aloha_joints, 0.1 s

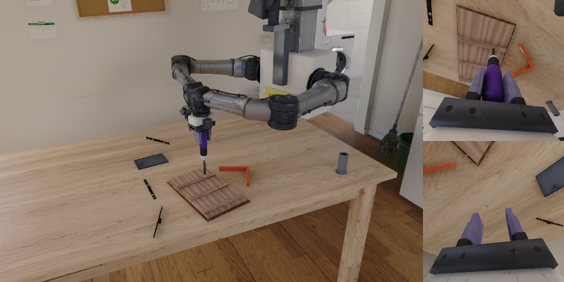R joints 96 46 -100 119 91 -83 23, 448 -180 174, 0 0 -100, 76 -65 0, 46. L joints 91 14 -89 88 91 -91 -15, 532 -11 205, 0 -1 -100, -100 -2 0, 34. Torso joints 424. Base. Camera 1201 984 763, -52 -73 -43, -80 60 -4
[1.585, 0.242, -1.545, 1.528, 1.587, -1.593, -0.262, 0.36, 1.672, 0.794, -1.739, 2.074, 1.587, -1.453, 0.408, 0.49, 0.424, 0.000, 0.000, 0.000]

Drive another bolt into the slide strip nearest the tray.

[1.580, 0.242, -1.548, 1.528, 1.582, -1.590, -0.260, 0.02, 1.672, 0.794, -1.739, 2.073, 1.587, -1.452, 0.408, 0.49, 0.424, 0.000, 0.000, 0.000]
